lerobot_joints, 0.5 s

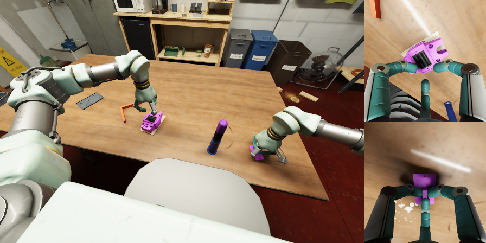R joints 81 55 -99 115 -129 92 137, 429 -277 4, 0 0 -100, 22 98 0, 9, tips 0 -13 132, 10 6 132, -10 6 131. L joints 87 50 -87 104 -128 111 8, 489 271 104, 0 0 -100, 99 -16 0, 36, tips 0 26 133, 22 -13 133, -23 -13 133. Torso joints 285. Base. Camera 100 16 554, 61 14 -78, 22 -98 0
{"right_j1.pos": 81.4, "right_j2.pos": 55.3, "right_j3.pos": -99.3, "right_j4.pos": 114.9, "right_j5.pos": -129.3, "right_j6.pos": 92.0, "right_j7.pos": 136.6, "right_grip.pos": 6, "right_thumb_x.pos": 0.0, "right_thumb_y.pos": -13.0, "right_thumb_z.pos": 132.1, "right_index_x.pos": 10.2, "right_index_y.pos": 6.1, "right_index_z.pos": 132.1, "right_middle_x.pos": -10.2, "right_middle_y.pos": 6.1, "right_middle_z.pos": 131.3, "left_j1.pos": 86.9, "left_j2.pos": 50.2, "left_j3.pos": -86.6, "left_j4.pos": 104.0, "left_j5.pos": -127.8, "left_j6.pos": 111.2, "left_j7.pos": 8.5, "left_grip.pos": 25, "left_thumb_x.pos": 0.0, "left_thumb_y.pos": 26.4, "left_thumb_z.pos": 132.8, "left_index_x.pos": 22.4, "left_index_y.pos": -12.8, "left_index_z.pos": 132.8, "left_middle_x.pos": -22.7, "left_middle_y.pos": -12.9, "left_middle_z.pos": 132.5, "t1.pos": 284.5, "forward.pos": 0.0, "left.pos": 0.0, "turn_left.pos": 0.0}

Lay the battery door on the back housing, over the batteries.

{"right_j1.pos": 83.0, "right_j2.pos": 55.8, "right_j3.pos": -98.9, "right_j4.pos": 116.1, "right_j5.pos": -128.6, "right_j6.pos": 93.7, "right_j7.pos": 136.2, "right_grip.pos": 0, "right_thumb_x.pos": 0.0, "right_thumb_y.pos": -11.1, "right_thumb_z.pos": 131.2, "right_index_x.pos": 7.7, "right_index_y.pos": 4.2, "right_index_z.pos": 130.4, "right_middle_x.pos": -8.2, "right_middle_y.pos": 5.2, "right_middle_z.pos": 130.1, "left_j1.pos": 86.9, "left_j2.pos": 50.2, "left_j3.pos": -86.6, "left_j4.pos": 104.0, "left_j5.pos": -127.8, "left_j6.pos": 111.2, "left_j7.pos": 8.5, "left_grip.pos": 25, "left_thumb_x.pos": 0.0, "left_thumb_y.pos": 26.4, "left_thumb_z.pos": 132.8, "left_index_x.pos": 22.6, "left_index_y.pos": -12.7, "left_index_z.pos": 132.7, "left_middle_x.pos": -22.8, "left_middle_y.pos": -12.9, "left_middle_z.pos": 132.5, "t1.pos": 284.5, "forward.pos": 0.0, "left.pos": 0.1, "turn_left.pos": 0.0}
